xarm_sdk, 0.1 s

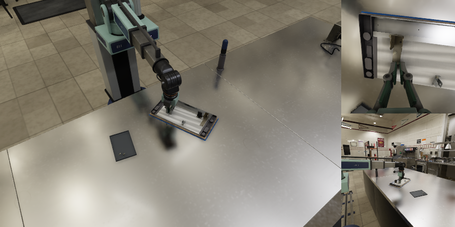R 695 -53 794, -12 3 -99, 82 57 -9, 6. Base. Camera 1359 -471 1647, -56 36 -74, 55 84 -1
arm.set_servo_cartesian([695.2, -53.3, 793.8, -175.1, -5.3, 124.6])
arm.set_gripper_position(56)
base.move(0.0, 0.0, 0.0)

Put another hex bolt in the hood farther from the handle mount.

arm.set_gripper_position(93)
